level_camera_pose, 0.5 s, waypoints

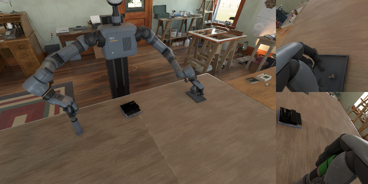R -381 539 543, 3 100 5, 99 -2 -11, 25, tips 17 19 124, 25 58 125, 6 62 124, -14 43 56. L 469 697 874, -1 100 0, -91 -1 41, 5, tips 17 -31 107, 25 -61 109, 6 -44 75, -13 -40 67. Base. Camera 722, -1 60 80, 100 2 0
R405635386503600505599498489025t500500500i500500500m500500500r500500500 L617674468499600500409499541005t500500500i500500500m500500500r500500500 B500500500

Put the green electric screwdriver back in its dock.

R405637386502600504599498489011t501529492i500490497m500481490 L617674469499600500409499541004
